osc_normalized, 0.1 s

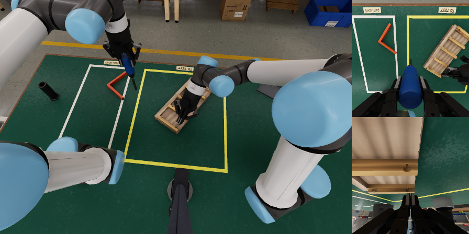R 302 26 70, -55 32 -77, -52 -85 1, 2. L 410 248 310, 1 0 -100, 0 -100 0, 35. Camera -96 7 845, 47 5 -88, 11 -99 0

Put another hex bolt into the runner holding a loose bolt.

[-0.003, 0.008, -0.027, -0.001, 0.014, -0.012, 1.00, 0.000, 0.000, 0.000, 0.000, 0.000, 0.000, 0.53]
